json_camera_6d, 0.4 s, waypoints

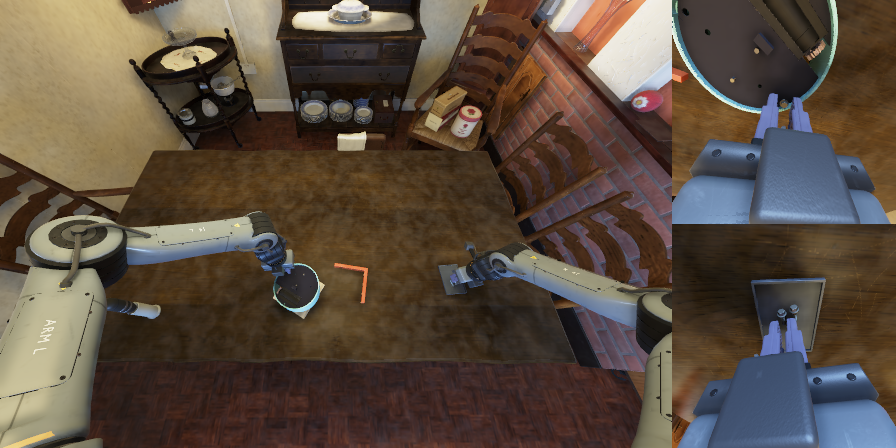R 460 205 858, -2 39 92, -97 21 -11, 10. L -182 160 794, 0 47 88, -100 8 -4, 18. Base. Head 0 62. Camera 879, 0 -47 -88
{"right": {"position": [0.460, 0.205, 0.858], "rotation": [0.233, 0.899, -0.371, -0.972, 0.208, -0.107], "gripper": 0.010}, "left": {"position": [-0.182, 0.160, 0.794], "rotation": [0.087, 0.879, -0.468, -0.996, 0.078, -0.039], "gripper": 0.018}, "base": [0.000, 0.000, 0.000], "head": [0.000, 1.081]}

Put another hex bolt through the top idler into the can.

{"right": {"position": [0.460, 0.208, 0.866], "rotation": [0.234, 0.900, -0.368, -0.972, 0.209, -0.108], "gripper": 0.000}, "left": {"position": [-0.182, 0.160, 0.794], "rotation": [0.087, 0.879, -0.468, -0.996, 0.078, -0.039], "gripper": 0.018}, "base": [0.000, 0.000, 0.000], "head": [0.000, 1.081]}
